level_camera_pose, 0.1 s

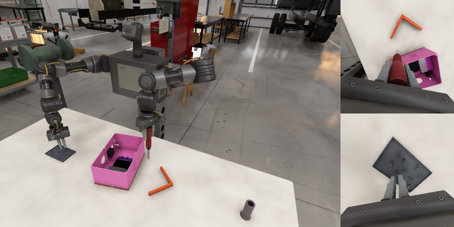R -617 800 874, 0 100 0, -88 0 -47, 9. L -84 600 750, 0 100 1, -72 1 -69, 35. Base. Camera 838, 2 53 85, 100 -4 0
R346700469500600500412500453009 L479650438500600501428501431035 B500500500

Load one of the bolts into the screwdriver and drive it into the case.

L479650438500600501428501431022
